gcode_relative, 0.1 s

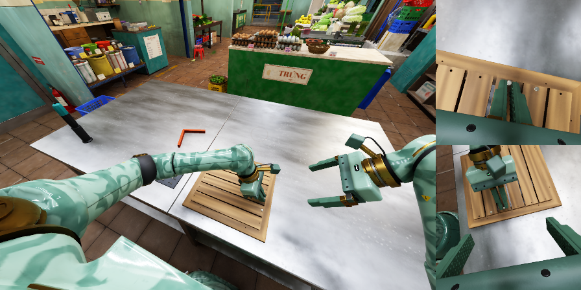R 461 -137 192, 1 59 -81, 100 -3 -1, 110. L 446 -25 41, 0 -51 -86, -100 -1 0, 6. Base. Head 23 46. Camera 162 31 561, 64 27 -72, 39 -92 0

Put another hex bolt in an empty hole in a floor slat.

T2 G91 G1 X0.0 Y0.0 Z0.0 A0.0 B0.0 C0.0 S0.2
